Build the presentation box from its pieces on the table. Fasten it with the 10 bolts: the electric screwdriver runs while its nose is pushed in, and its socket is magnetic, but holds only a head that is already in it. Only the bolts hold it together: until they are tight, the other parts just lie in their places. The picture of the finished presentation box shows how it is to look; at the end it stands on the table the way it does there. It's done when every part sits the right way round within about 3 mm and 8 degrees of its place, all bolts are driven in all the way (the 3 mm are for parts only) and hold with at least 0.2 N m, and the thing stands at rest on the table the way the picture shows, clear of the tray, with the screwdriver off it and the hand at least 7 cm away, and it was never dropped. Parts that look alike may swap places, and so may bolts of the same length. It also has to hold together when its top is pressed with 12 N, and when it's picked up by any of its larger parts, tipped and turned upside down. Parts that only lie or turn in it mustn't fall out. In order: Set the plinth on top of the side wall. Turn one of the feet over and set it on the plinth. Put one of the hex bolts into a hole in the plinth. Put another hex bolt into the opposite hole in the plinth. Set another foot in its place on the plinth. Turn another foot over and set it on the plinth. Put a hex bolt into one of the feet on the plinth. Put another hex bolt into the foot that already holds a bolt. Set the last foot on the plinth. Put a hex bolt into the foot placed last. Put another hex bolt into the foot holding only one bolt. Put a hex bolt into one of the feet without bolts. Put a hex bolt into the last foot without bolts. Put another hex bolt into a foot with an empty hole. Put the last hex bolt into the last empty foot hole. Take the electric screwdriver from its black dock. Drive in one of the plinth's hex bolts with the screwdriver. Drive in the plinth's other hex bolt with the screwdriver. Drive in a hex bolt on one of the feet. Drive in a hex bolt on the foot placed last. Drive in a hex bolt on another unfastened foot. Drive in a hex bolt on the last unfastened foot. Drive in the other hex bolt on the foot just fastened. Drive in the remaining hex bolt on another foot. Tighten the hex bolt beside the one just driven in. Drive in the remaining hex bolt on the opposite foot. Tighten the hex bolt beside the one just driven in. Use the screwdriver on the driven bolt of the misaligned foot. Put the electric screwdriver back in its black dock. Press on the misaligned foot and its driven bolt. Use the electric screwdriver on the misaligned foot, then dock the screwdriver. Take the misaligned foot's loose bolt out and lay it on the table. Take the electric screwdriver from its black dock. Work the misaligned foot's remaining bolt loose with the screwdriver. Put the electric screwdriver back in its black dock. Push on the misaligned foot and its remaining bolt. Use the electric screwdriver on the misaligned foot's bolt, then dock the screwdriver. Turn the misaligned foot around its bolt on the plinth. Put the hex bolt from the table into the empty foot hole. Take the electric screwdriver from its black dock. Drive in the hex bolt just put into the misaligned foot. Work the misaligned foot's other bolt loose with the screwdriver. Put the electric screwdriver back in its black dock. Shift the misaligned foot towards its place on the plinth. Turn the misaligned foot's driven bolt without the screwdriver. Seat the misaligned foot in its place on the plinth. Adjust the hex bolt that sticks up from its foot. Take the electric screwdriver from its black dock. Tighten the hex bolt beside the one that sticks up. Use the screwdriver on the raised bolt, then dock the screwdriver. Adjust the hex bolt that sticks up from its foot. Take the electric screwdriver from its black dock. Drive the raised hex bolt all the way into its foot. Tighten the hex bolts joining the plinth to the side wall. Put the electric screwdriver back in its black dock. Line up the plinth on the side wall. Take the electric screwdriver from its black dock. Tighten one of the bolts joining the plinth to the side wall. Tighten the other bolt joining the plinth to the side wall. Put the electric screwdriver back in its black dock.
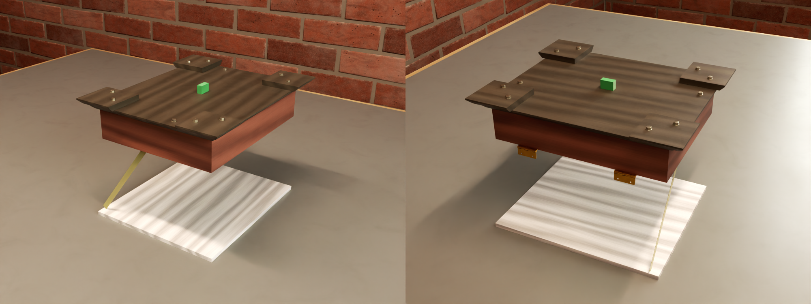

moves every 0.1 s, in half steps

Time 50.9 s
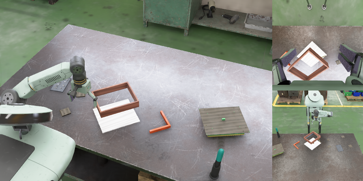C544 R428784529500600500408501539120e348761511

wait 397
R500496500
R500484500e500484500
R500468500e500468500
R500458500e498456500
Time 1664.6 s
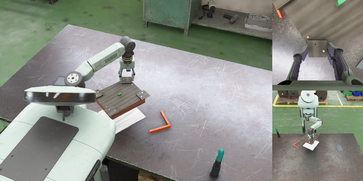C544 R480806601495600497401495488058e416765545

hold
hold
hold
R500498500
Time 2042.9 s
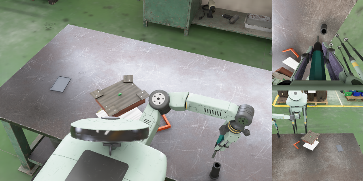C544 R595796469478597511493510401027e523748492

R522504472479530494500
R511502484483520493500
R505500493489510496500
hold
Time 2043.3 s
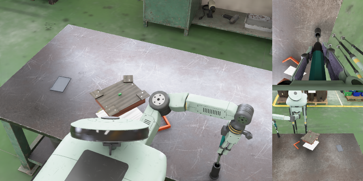C544 R597797466483598504481501402027e524752494

hold
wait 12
R500502500
R500506500
R500514500
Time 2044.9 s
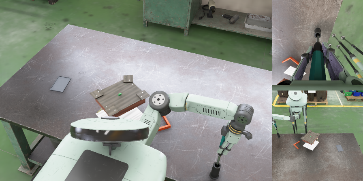C544 R597797466483598504480500402027e524752494

R502520500
R502532500502500500500
R502540500
R500546500
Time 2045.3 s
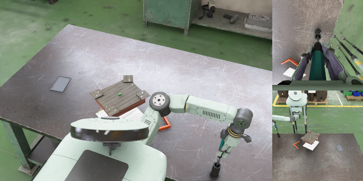C544 R598804466483598505480501402027e524754496

R498548500
R498550500
R500548502
R500542500
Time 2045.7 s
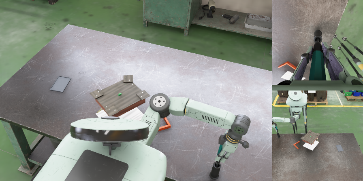C544 R597814466483598504480501402027e524759498

R500536500
R500524500
R500514500
hold
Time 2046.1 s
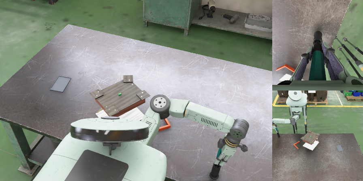C544 R597820466483598504480501402027e525762498

hold
hold
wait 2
R500500500
R500504500
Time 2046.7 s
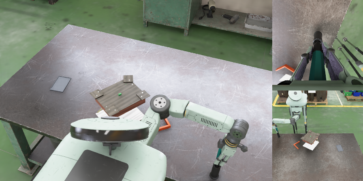C544 R597820466483598504480501402027e524762499

R500508500
R500508500
R500508500
R500508500
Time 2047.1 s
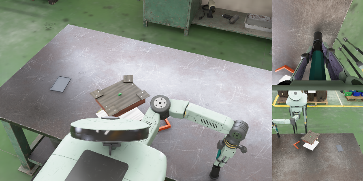C544 R597823466483598504480501402027e525763499

R500508500
R500506500
R498506500
R500498500
hold
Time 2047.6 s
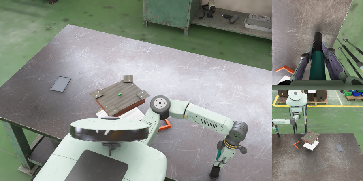C544 R597823466483599504480501402027e525763499

hold
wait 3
R500500502500500500517
hold
hold
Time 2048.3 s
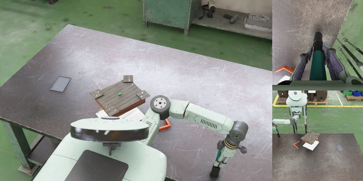C544 R598823466483599504480501402036e525763499

hold
hold
R498492500
R498484500
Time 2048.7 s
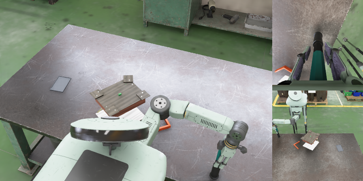C544 R597823466483598504480501402044e525763499

R500468500
R500456500
R500442498
R498434498
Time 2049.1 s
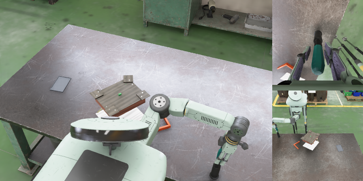C544 R597814466483599504480501402044e524759498

R500430500
R500430500
R500438502
R500448500
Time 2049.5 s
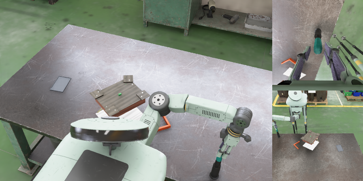C544 R597800466484599504480501402044e524753495

R500460500500500502500
R500474500
R500488500
hold
